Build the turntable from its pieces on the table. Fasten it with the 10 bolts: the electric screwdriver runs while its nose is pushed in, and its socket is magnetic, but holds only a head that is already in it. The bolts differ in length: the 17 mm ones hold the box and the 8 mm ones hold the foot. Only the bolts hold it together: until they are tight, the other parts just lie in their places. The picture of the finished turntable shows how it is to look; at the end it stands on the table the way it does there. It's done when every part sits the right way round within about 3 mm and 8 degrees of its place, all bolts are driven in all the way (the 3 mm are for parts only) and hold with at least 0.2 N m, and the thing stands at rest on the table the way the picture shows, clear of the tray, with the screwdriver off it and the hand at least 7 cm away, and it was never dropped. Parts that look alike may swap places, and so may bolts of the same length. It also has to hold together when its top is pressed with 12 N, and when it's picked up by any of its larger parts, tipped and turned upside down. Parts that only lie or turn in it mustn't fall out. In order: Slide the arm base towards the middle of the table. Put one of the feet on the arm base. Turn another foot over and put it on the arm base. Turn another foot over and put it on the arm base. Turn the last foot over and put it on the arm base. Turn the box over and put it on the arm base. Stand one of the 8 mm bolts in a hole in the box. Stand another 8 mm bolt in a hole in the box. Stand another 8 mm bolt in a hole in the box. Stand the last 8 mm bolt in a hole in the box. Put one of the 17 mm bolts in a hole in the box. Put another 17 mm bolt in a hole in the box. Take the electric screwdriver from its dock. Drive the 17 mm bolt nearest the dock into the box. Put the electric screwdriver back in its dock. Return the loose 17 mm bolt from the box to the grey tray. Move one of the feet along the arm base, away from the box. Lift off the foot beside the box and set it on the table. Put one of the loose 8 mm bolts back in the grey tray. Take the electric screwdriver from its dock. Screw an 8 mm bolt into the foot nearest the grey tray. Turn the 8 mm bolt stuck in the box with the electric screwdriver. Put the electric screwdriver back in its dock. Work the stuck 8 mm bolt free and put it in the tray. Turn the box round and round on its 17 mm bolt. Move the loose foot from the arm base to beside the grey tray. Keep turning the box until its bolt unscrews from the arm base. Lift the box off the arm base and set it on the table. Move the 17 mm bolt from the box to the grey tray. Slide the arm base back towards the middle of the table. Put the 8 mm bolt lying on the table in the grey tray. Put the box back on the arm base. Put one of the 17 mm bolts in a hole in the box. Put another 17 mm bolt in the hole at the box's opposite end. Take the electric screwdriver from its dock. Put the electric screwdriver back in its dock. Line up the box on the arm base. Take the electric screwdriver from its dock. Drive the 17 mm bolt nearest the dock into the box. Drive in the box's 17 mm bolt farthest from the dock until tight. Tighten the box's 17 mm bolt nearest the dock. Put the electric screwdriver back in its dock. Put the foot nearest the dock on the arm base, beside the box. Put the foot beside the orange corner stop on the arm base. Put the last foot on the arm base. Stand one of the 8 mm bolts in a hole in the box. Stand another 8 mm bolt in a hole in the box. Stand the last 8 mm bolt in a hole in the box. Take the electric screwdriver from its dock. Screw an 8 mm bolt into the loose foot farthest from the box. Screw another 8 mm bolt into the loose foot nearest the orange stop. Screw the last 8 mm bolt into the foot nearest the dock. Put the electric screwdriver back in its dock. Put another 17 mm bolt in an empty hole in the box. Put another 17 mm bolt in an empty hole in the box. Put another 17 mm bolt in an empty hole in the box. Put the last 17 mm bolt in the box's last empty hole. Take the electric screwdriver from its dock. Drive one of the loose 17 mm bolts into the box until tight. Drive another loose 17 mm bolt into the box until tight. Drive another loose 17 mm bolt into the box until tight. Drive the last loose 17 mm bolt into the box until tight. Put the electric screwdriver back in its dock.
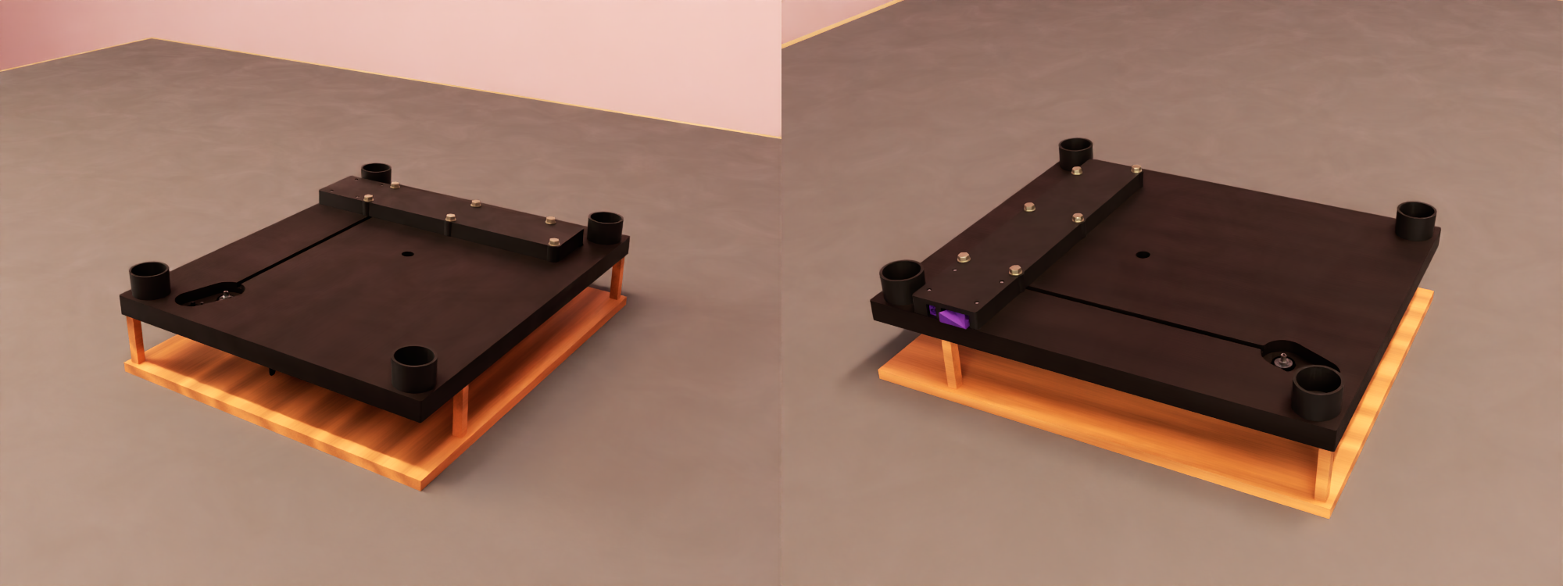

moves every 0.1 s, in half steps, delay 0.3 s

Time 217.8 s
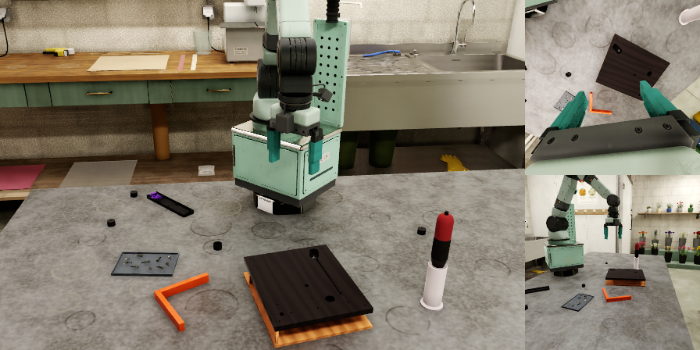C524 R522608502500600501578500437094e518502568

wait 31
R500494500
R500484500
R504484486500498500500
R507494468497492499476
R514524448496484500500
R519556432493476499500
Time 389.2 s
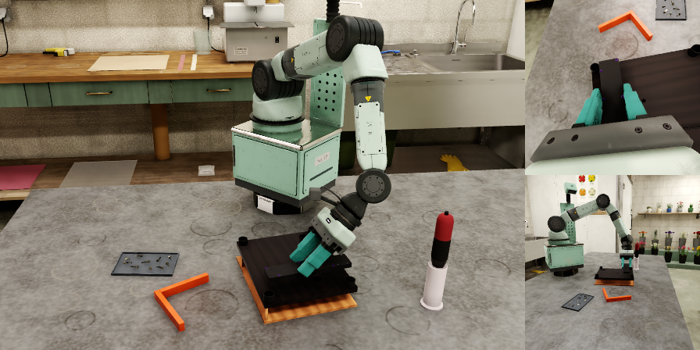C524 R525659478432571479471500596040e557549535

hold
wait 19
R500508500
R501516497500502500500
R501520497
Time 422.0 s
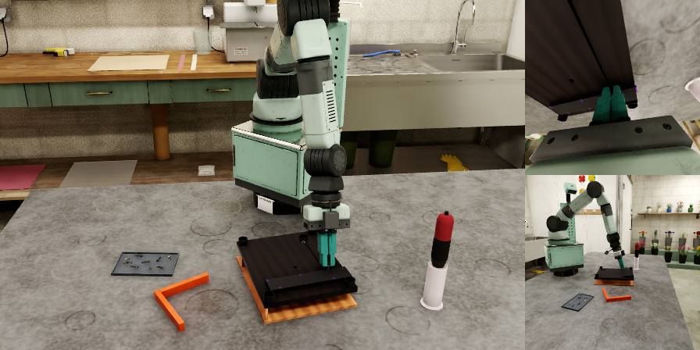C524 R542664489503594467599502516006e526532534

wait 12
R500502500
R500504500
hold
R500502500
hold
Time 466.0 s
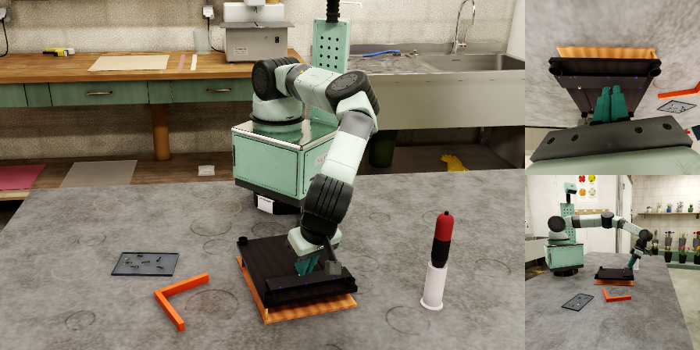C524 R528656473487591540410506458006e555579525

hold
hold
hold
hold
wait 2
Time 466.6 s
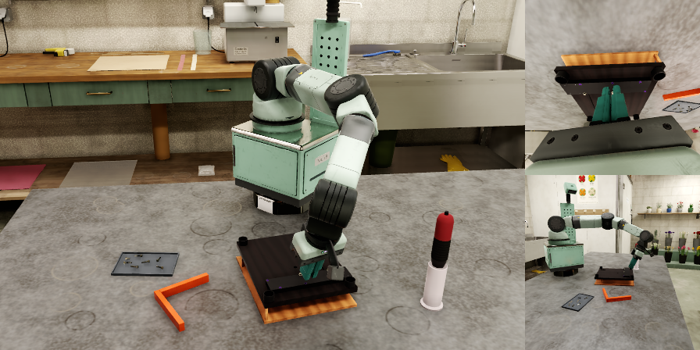C524 R529657472488591540409505459006e555579525

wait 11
R500508500500502500500
R500518500
R500524500502502499500
R500522500501502497500e496520497
R500518500
R502516499
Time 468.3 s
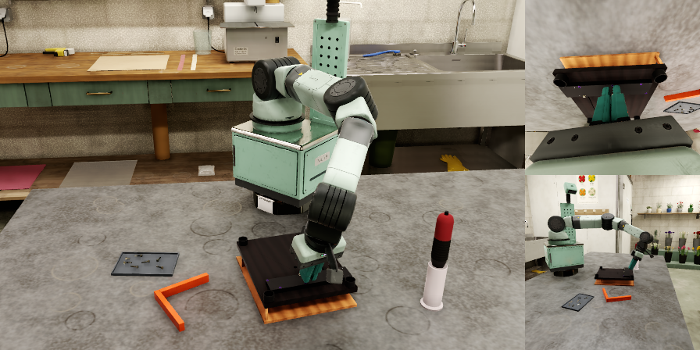C524 R529661472489591541408506461006e554581525

R502512499
R500508500
hold
hold
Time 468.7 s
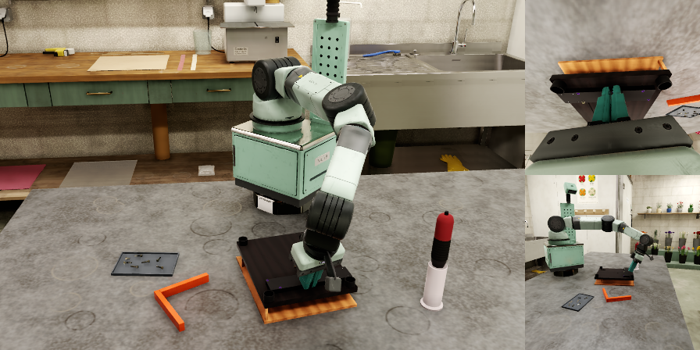C524 R529663472489591541408507461006e554584524

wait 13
R500500500500502500500
R500500500501504497500
R500502500
hold
R500504500
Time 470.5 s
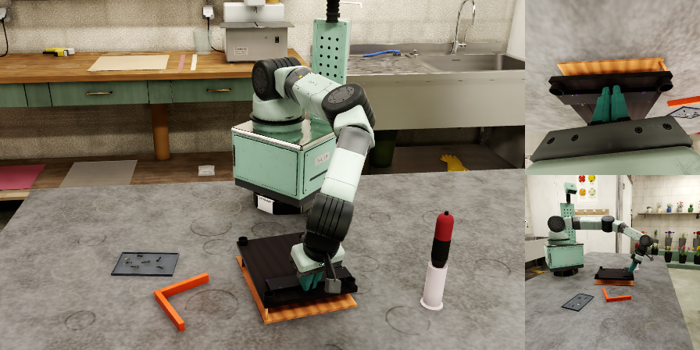C524 R529664472490591541408507462006e553584524

hold
hold
hold
hold
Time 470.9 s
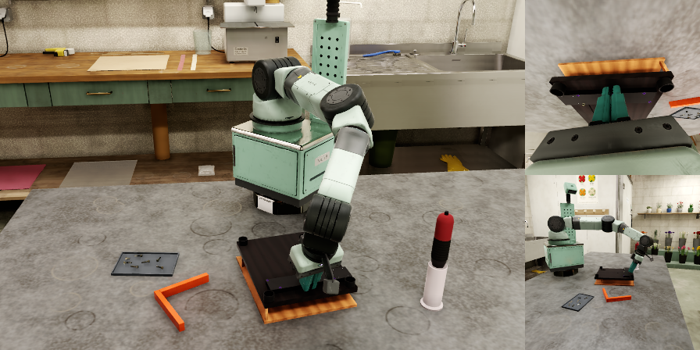C524 R529664472491591541408508463006e553585524

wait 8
R500502500
hold
hold
hold
hold
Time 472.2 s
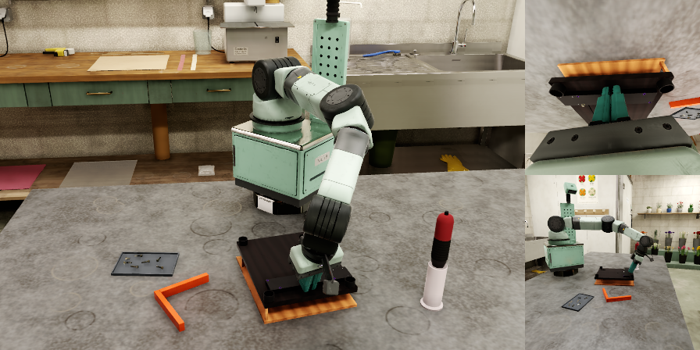C524 R529665472491591541408508463006e553585524

hold
hold
hold
hold
hold
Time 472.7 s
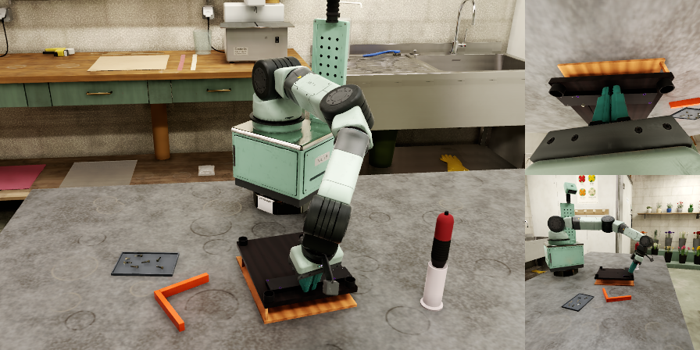C524 R529665472491591541408508463006e553585524

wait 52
R500500500500500500515
R500500500500500500505
hold
hold
hold
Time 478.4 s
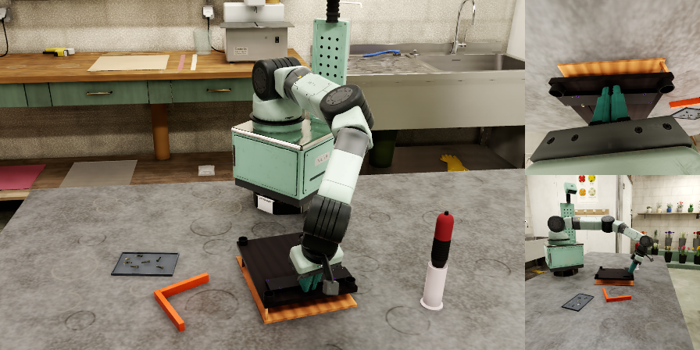C524 R529665472491591541408508463012e553585524

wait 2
R500496500
R500492500
R500486500
R500482500
R500478500
R500476500
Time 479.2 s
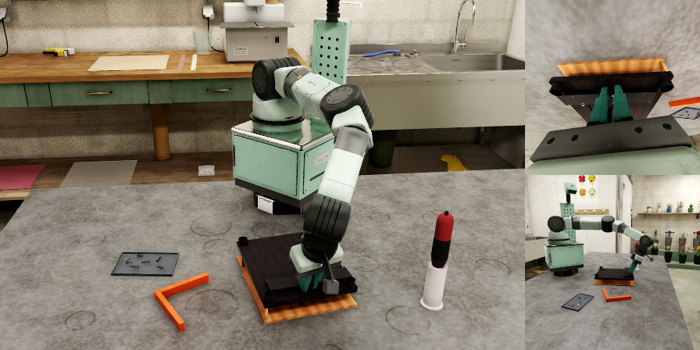C524 R529664472491591541408508463011e553584524

R490474506501498497500
R470470512502492495521
R444480522500486488500
R420500533504478482500
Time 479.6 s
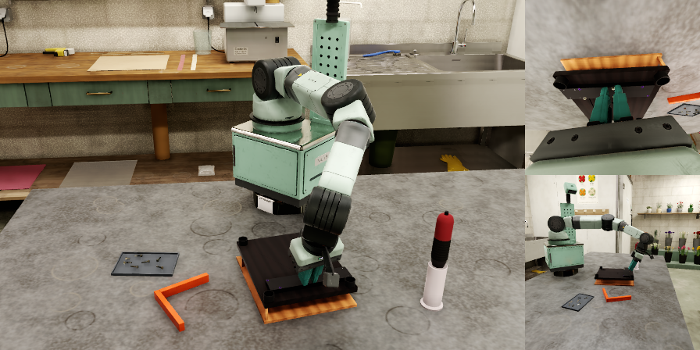C524 R529659473491591541408508463011e553580524

R406512541502472476500e469482490
R403512543502466471500
R404512542500462468500
R402514542499460466500
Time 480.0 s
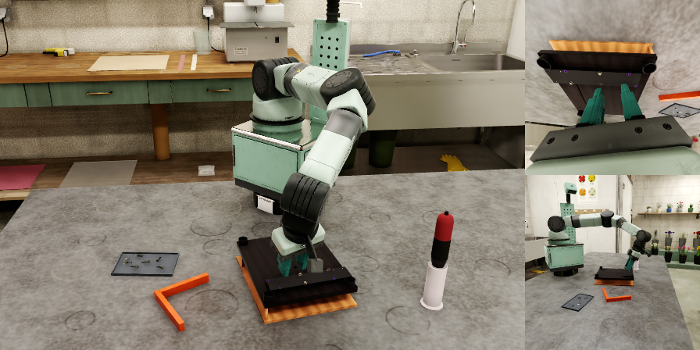C524 R516657478496591542414518452032e550574523

R403514543494458464500
R404512545493456463500e423482486
R405510544489456465500
R405510544488456466500
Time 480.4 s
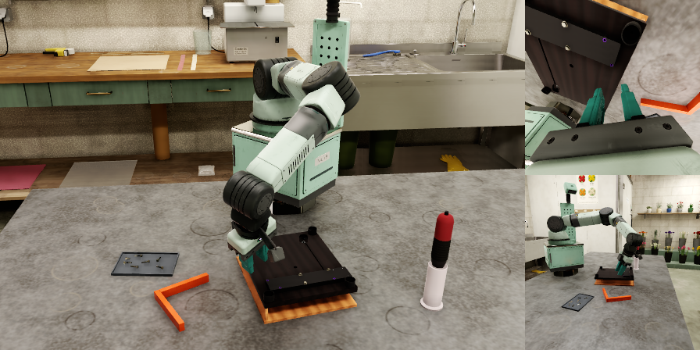C524 R494660488508591540440537429032e536569520

R401510544485454465500
R401512544482454464500e397492501
R403514543480456468500
R402514546479458471500
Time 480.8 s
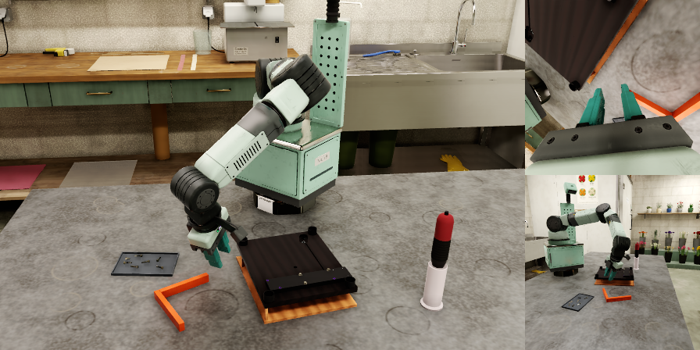C524 R476662496518591537471541413032e518566518

R405512544478460473500
R401512544476460474500e398506523
R401514544477464479500
R404516545479468482500
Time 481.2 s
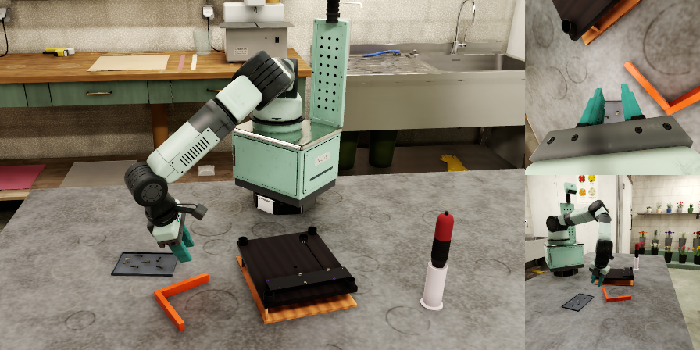C524 R456665505529591531508530405032e496565520

R407516543478472485500
R417516535481476487500
R433520528486482492500
R457528517491488496500
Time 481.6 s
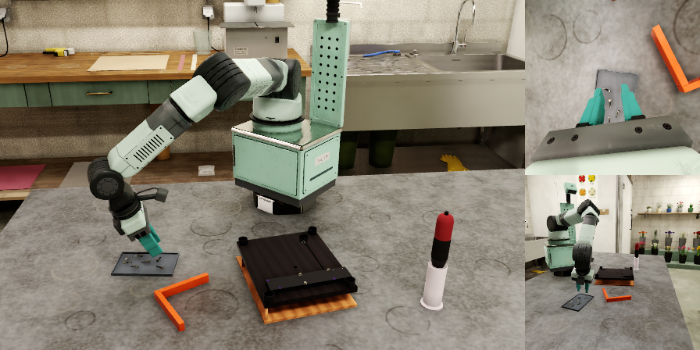C524 R436667514536590524535511407032e475569527

R480524509
R493512504
hold
R500500500500500500500
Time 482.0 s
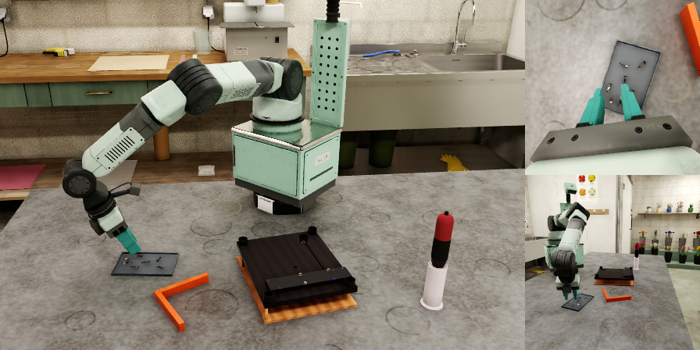C524 R424672520538590520546500411032e465574532

hold
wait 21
R500502500500502500482
R497508499500514500500e498510501
R497514499500524500500
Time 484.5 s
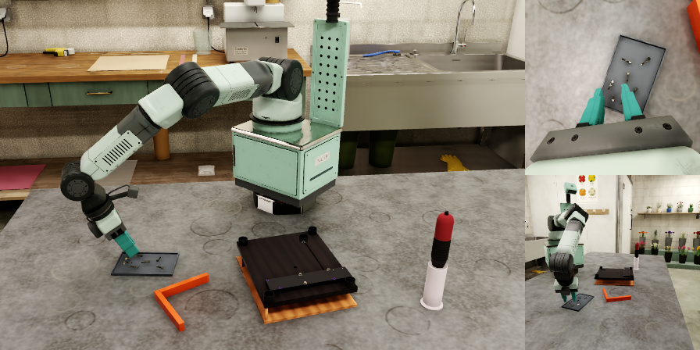C524 R424673520538590520546500411032e465574532

R498518501500526500500
R498516501500520500500
R498514501
R500512500
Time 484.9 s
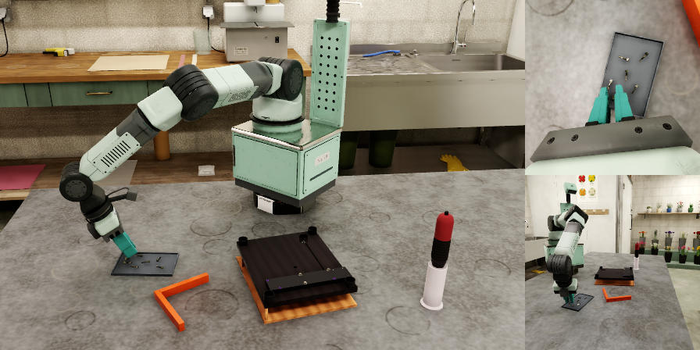C524 R423675520540590515534500406014e464576533

R500510500
R500506500
hold
R500504500500500500486
